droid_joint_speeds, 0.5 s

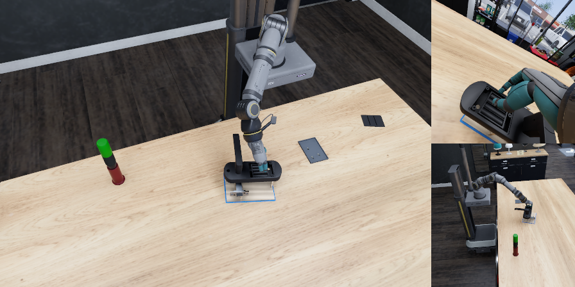R joints 31 55 -11 62 52 41 -44, 598 -288 866, 8 26 -96, 95 -32 -1, 7, tips 13 25 104, 13 53 105, 5 37 62. Torso joints 504. Base. Camera 1122 -670 1789, -58 22 -79, 35 94 0

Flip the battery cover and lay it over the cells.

[-0.01, -0.04, -0.02, -0.02, -0.03, 0.05, 0.06, 0.92, 0.000, 0.000, 0.000, 0.000, 0.000, 0.000, 0.000, 0.000, 0.000, 0.000, 0.000, 0.000, 0.000]
